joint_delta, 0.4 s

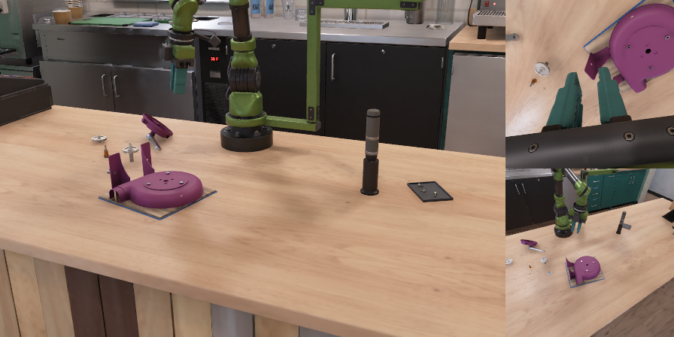R joints -12 4 -10 101 -39 95 17, 342 -29 261, -5 -19 -98, 65 73 -18, 22. Camera 1647 825 614, -84 -41 -36, -43 90 -2

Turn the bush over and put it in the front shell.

R550531450567504364654500
